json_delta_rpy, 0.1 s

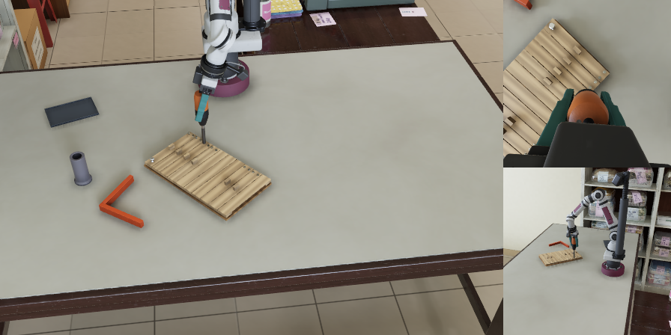R 326 -88 132, -5 -28 -96, -99 17 1, 37. Camera 1654 -99 1130, -73 8 -67, 12 99 -1

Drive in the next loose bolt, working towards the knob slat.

{"arm": {"position": {"x": 1.4, "y": 5.0, "z": 0.2}, "rotation": {"roll": -2.4, "pitch": 0.7, "yaw": 0.0}, "grip": 0.34}}
